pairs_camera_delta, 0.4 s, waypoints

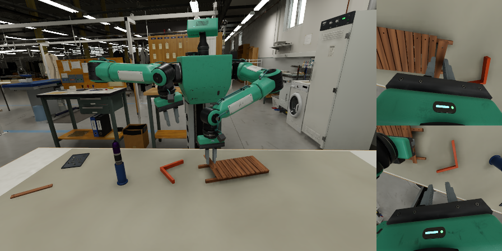R -68 -17 808, 13 85 51, -89 33 -32, 32. L 103 160 829, 4 95 30, -98 9 -16, 20. Base. Camera 515, -4 -94 -33

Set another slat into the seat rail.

R: position x=-17 y=-1 z=-9 rotation rx=-11.2 ry=-1.1 rz=+5.3 grip=+1 | L: position x=+1 y=+25 z=+9 rotation rx=-0.3 ry=-0.3 rz=-0.5 grip=-20 | base forward=+0 left=+0 turn_left=+0.0
